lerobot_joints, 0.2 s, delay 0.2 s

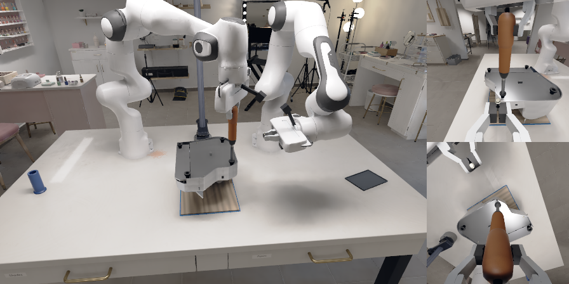R joints 32 11 17 99 -3 70 -11, 481 92 372, 1 1 -100, 86 -50 0, 35. L joints -43 4 37 141 79 87 36, 499 211 286, 0 -99 -11, -100 0 0, 2. Camera 1289 -27 695, -88 6 -47, 7 100 -2
{"right_j1.pos": 31.7, "right_j2.pos": 10.9, "right_j3.pos": 16.5, "right_j4.pos": 99.2, "right_j5.pos": -3.1, "right_j6.pos": 69.9, "right_j7.pos": -10.8, "right_grip.pos": 43, "left_j1.pos": -43.3, "left_j2.pos": 4.1, "left_j3.pos": 36.5, "left_j4.pos": 141.2, "left_j5.pos": 79.2, "left_j6.pos": 86.8, "left_j7.pos": 35.6, "left_grip.pos": 3}

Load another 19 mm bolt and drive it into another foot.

{"right_j1.pos": 31.7, "right_j2.pos": 10.8, "right_j3.pos": 16.5, "right_j4.pos": 100.0, "right_j5.pos": -3.0, "right_j6.pos": 68.9, "right_j7.pos": -10.9, "right_grip.pos": 31, "left_j1.pos": -43.3, "left_j2.pos": 4.1, "left_j3.pos": 36.5, "left_j4.pos": 141.2, "left_j5.pos": 79.2, "left_j6.pos": 86.8, "left_j7.pos": 35.7, "left_grip.pos": 6}
